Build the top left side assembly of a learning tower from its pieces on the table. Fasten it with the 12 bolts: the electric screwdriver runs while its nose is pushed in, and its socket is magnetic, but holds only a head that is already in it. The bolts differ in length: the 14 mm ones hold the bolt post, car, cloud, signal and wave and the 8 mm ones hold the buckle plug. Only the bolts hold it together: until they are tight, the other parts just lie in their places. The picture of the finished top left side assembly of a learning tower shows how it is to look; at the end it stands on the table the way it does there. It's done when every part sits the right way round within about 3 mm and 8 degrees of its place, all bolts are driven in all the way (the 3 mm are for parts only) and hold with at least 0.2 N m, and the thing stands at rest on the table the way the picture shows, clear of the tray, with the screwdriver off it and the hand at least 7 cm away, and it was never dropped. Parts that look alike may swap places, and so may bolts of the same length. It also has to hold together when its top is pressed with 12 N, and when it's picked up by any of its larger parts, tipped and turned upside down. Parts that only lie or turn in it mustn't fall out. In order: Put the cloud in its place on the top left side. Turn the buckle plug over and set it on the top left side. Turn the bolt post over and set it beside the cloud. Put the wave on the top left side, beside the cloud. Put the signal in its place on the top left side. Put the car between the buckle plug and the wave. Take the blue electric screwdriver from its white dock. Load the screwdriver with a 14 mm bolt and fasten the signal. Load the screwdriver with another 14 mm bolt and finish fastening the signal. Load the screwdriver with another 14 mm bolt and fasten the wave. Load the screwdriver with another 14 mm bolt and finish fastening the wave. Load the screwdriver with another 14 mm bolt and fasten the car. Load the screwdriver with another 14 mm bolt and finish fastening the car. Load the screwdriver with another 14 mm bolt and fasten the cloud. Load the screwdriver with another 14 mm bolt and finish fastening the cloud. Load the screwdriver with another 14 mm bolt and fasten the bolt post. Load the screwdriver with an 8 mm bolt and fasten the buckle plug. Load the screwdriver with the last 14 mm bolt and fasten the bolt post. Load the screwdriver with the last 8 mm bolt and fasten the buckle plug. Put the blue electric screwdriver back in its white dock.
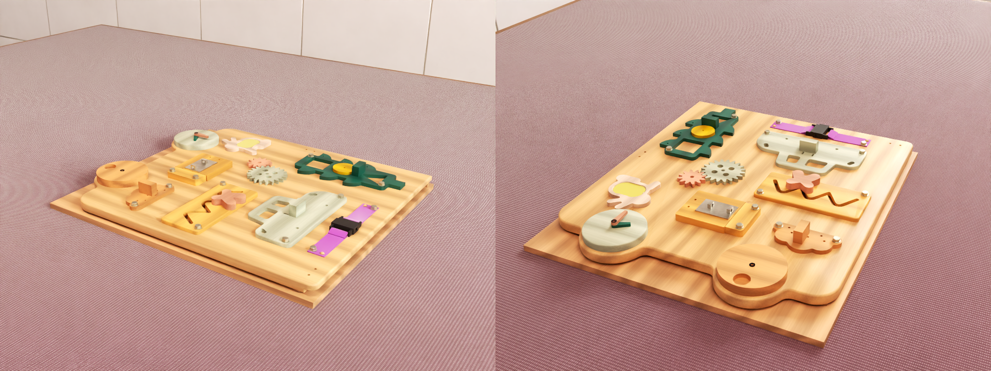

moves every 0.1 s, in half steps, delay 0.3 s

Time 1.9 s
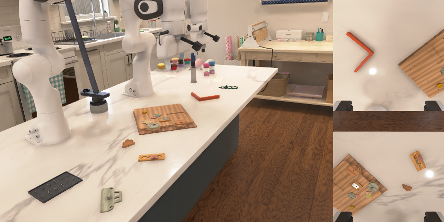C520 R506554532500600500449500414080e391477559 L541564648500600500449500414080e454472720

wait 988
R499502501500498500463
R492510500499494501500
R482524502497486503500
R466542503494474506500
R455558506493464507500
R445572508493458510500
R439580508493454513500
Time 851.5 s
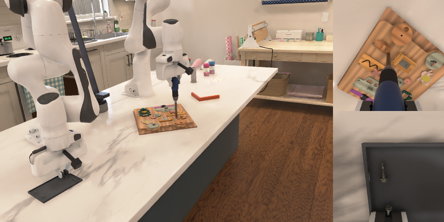C520 R401636482500600500438500421007e392487529 L505590595501600499432500426034e480480695

hold
hold
L500508503
hold
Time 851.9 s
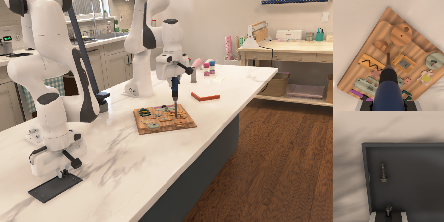C520 R401636482500600500438500421007e392487529 L505590595501600499432500426034e480480695

hold
L499508501
hold
L499510501
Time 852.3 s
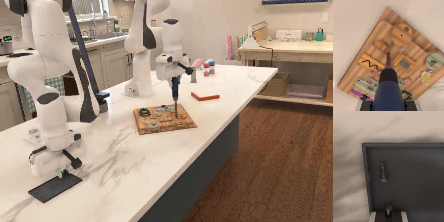C520 R401636482500600500438500421007e392487529 L505590595501600499432500426034e480480695

hold
hold
hold
hold
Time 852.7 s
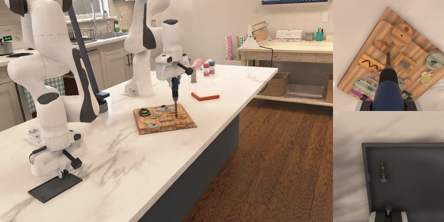C520 R401636482500600500438500421007e392487529 L505591595501600499432500426034e480480695

hold
hold
hold
hold
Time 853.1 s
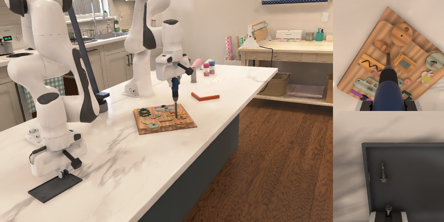C520 R401636482500600500438500421007e392487529 L505591595501600499433500426034e480480695

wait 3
L500504503
L499498501
L499494501
L499486501
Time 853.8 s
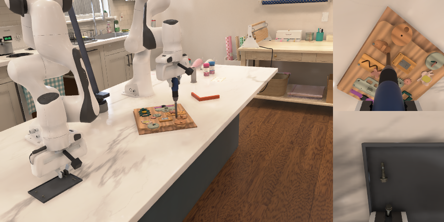C520 R401636482500600500438500421007e392487529 L505591595501600499432500426034e480480695

L500472500
L500462500
L500458500
L500464500
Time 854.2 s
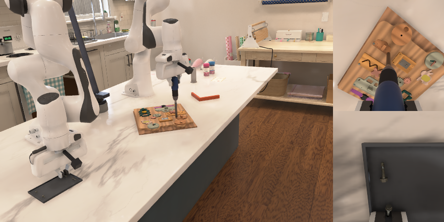C520 R401636482500600500438500421007e392487529 L505589595501600499432500426034e479480695

L501472499
L500484500
L500492500
hold
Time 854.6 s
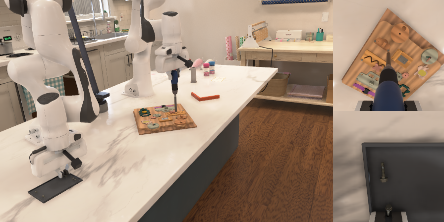C520 R401636482500600500438500421007e392487529 L505581595501600499432500427034e474477698

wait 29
R500500500500500500493
hold
hold
hold
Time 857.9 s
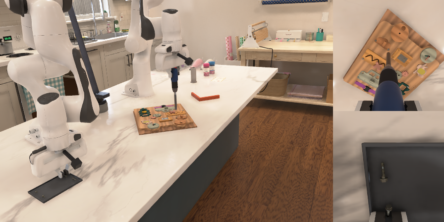C520 R401636482500600500438500421007e392487529 L505579595501600499432500426034e472477698

hold
R500498500
R500494500
R500484500
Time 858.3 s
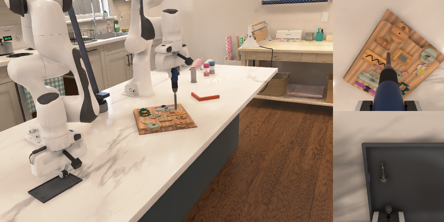C520 R401636482500600500438500421002e392487529 L505579595501600499432500426034e472477698

R501476501
R501470501
R499470501
R499476501
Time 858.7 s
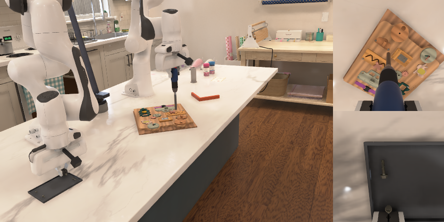C520 R401633482500600500438500422002e391486530 L505579595501600499432500426034e472477698

R500484500
R500492500
hold
hold
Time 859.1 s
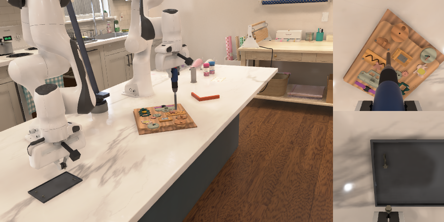C520 R401628482500600500438500421002e388482536 L505579595501600499432500426034e472477698

R500500500
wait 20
R503498503501498499500 L497496497
R511496508504492496500 L493490487500502500500
R523492517508486491500 L487482473500506500500
R537486531514478483500 L475472454500510500500e524510487
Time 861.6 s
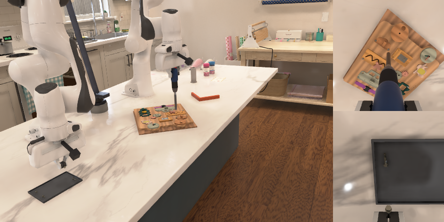C520 R401627482500600500438500421002e387481537 L505579595501600499432500426034e472477698

R549480542519470474500 L465464438500512500500
R559476549524462470500 L458458426500514500500
R564474554524460467500 L455454420499516501500
R566472556521462464500 L455452417499518501500
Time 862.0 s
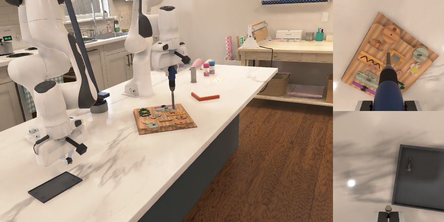C520 R407625487509599508450511414002e384479539 L501575588501600499428500430034e475478696

R569472556519462460500 L455452417499516501500
R569472556519462457500 L455454417500516500500
R567472554518464456500 L454456419499516499500
R566470553515466456500 L452458423497516500500
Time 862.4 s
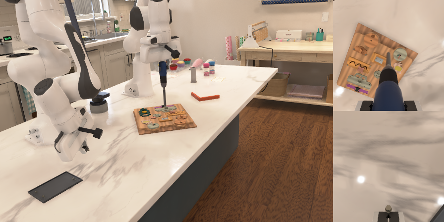C520 R421620498527592528482533408002e381477543 L491565571501600500420500439034e481483688

R566472556512468453500 L457462430497514500500
R566472556512470450500 L464470443500510500500
R564472554511472449500 L471480458500506500500
R564472554509474448500 L484492476
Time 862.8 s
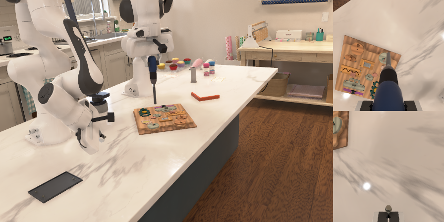C520 R435614510544577547519543412002e381477544 L482556554500600499414500449034e483492675

R564472554508478446500 L491496489
R563470553506480445500
R562472551506482445500
R562472549505486446500 L500498500
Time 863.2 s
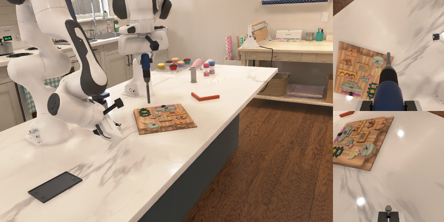C520 R449608522557554561552534422002e383478542 L477553546501600499412500452034e481498667

R559476549505490452500
R549482542504494462500
R536490535504496473500
R522494521503498483500
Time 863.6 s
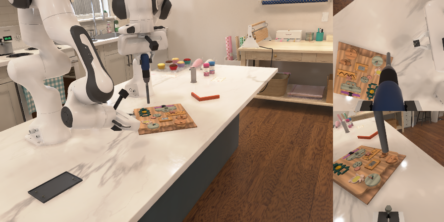C520 R463602532565528570570512430002e389481538 L476553546501600499412500452034e481498666

R511498511
R504500504
hold
hold
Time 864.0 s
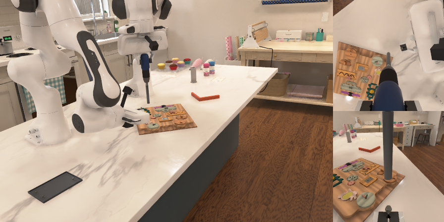C520 R470599539567515573573500432002e393484535 L476553546500600499412500452034e481499666

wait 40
R504500504500504500500
R509500508500508500500
R516500518500514500500
R522500524500520500500
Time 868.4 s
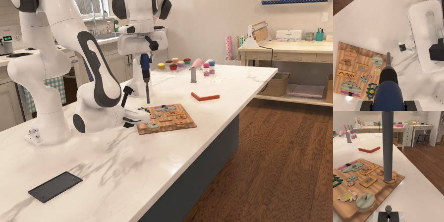C520 R470600539567515573573500432002e393484535 L476553546500600499412500452034e481499666

R522498527500522500500
R519498521500518500500
R513500515499510501500
R507500510500506500500
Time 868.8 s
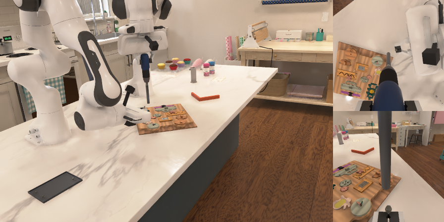C520 R473600542574515566566500425002e393483537 L476553546500600499412500452034e481499666

R503496506500502500500
R501494504
hold
R500496500
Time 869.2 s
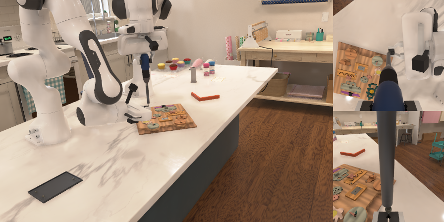C520 R476599546580515558559500419002e393482540 L476553546500600499412500452034e481499666

hold
hold
R500498500
R501496501
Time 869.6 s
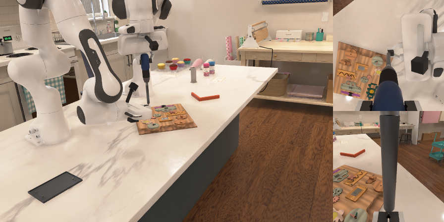C520 R476598546580515559559500419002e393481541 L476553546500600499412500452034e481499666

R501496501500492500500
R500498500500488500500
R500498500500504500500
R500498500500522500500
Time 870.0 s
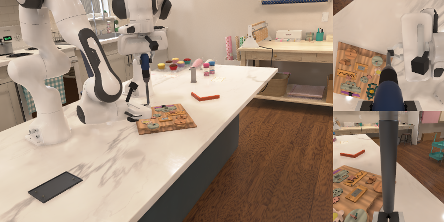C520 R476598546580515558559500419002e392481542 L476553546500600499412500452034e481499666

R500498500500514500500
R500498500500496500500
R500498500500490500500
R500496500
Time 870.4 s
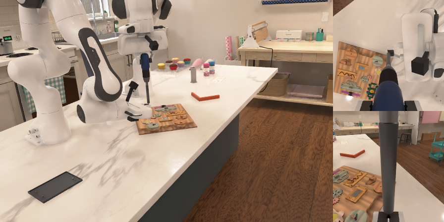C520 R476598546581515556557500418002e392481543 L476552546500600499412500452034e481499666

hold
hold
hold
hold
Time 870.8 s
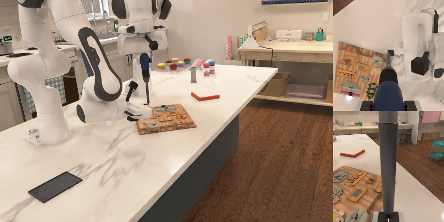C520 R476597546580516558559500419002e392481542 L476552546501600499412500452034e481499666

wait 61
R500498500501500499514
R500500500500500500511
hold
R500500500500500500500
hold
L501496499
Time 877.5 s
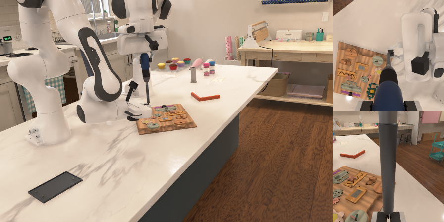C520 R476597546580515558559500419011e392481542 L476553546500600499412500452034e481499666

R500502500
R496502499
R489502495500500500496 L501498501
R477504483500500503500 L506498506
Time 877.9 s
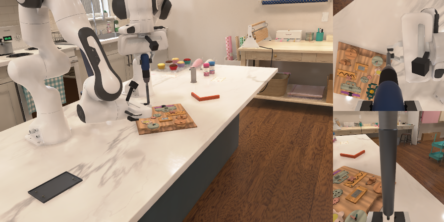C520 R476597546580515558559500419013e392481542 L476553546500600499412500452034e481499666

R464506471500502508500 L513498513
R450510457500504520500 L520504525500498500500
R438518443503504531500 L526512542500494500500e516470541
R431522433503508540500 L531522560500490500500
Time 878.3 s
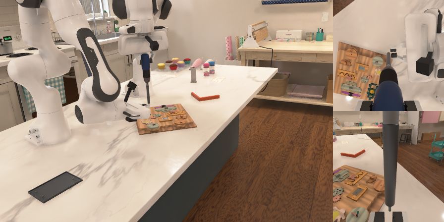C520 R474598545580516558559501419007e391481542 L477553546501600499412500452034e481498667

R425526430504510545500 L534528574500486500500
R424526426504512548500 L532534584500484500500
R424526423502514549500 L532540587501484501500
R422526425501516548500 L531542589501482501500
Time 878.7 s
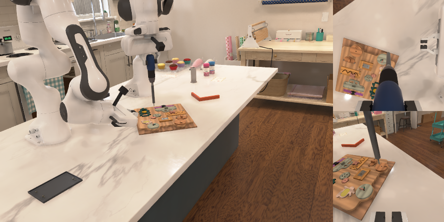C520 R461601533577531556554514417007e385478543 L482556555501600499414500449034e484492675

R424524426499518547500 L531542589503482500500
R422524425496520547500 L530540587501482499500
R421524423495522545500 L532540587501484499500
R421526423495524545500 L529540576501486499500
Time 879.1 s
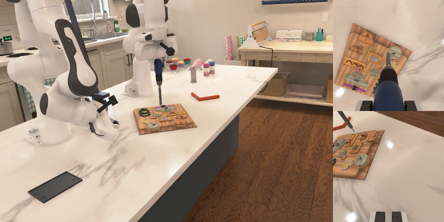C520 R445606518568555549537533413007e379476545 L489564573500600498421499438034e479482689

R422526425494526544500 L524542562503488500500
R423524428492526543500 L513540541500492500500
R423522428491528541500 L506536523500496500500
R421524426491530541500 L502526510
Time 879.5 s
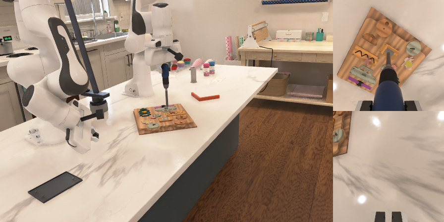C520 R428612502553575539510540409007e377476544 L495574591501600498429500429034e469476698

R421524426489530540500 L501516504
R420524425485530538500 L500506500
R421524423484532537500
R424524426484532534500
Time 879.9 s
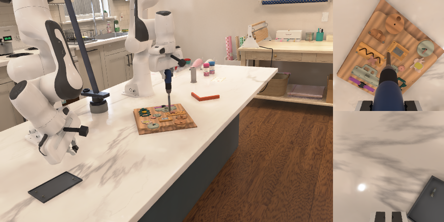C520 R411616486535590525479534408007e376477541 L498581597501600499432500427034e468476699

R428524430483530531500
R441524443483524526500
R457526458488518519500
R474522475492510511500
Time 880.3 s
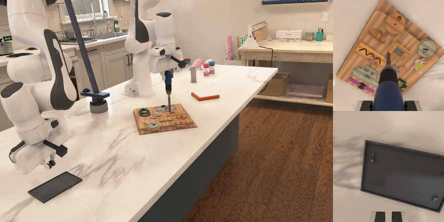C520 R394621470514598510452516414007e378480534 L498582597501600499432500427034e469476699

R489516489
R499508496
R500504500
hold
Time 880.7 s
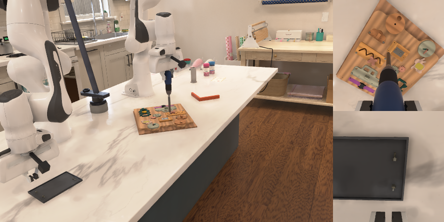C520 R384626461501600501439501421007e382484527 L497582597501600499432500427034e469476699

hold
hold
hold
hold
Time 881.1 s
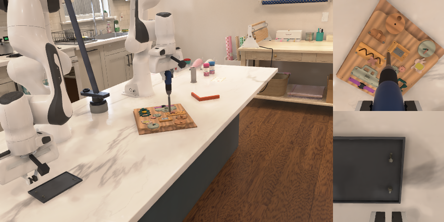C520 R384627461500600500439500421007e383485526 L498582597501600499432500427034e469476699

hold
hold
hold
hold
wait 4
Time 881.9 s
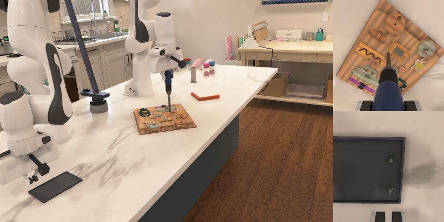C520 R384627461500600500439500421007e383485526 L498582597501600499432500427034e469476699

hold
hold
hold
hold
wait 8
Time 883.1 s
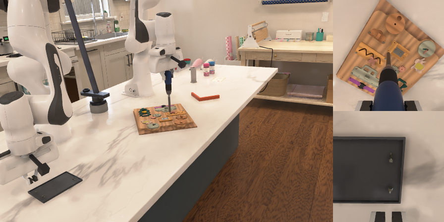C520 R384627461500600500439500421007e383485526 L498582597501600499432500427034e469476699

hold
hold
hold
hold
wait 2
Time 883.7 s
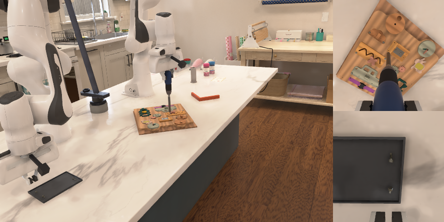C520 R384627461500600500439500421007e383485526 L498582597501600499432500427034e469476699

hold
hold
hold
hold
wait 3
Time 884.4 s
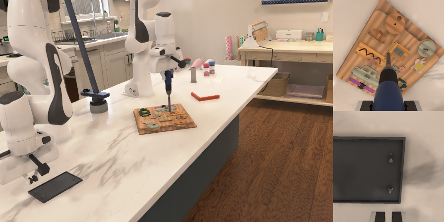C520 R384627461500600500439500421007e383485526 L498582597501600499432500427034e469476699

hold
hold
hold
hold
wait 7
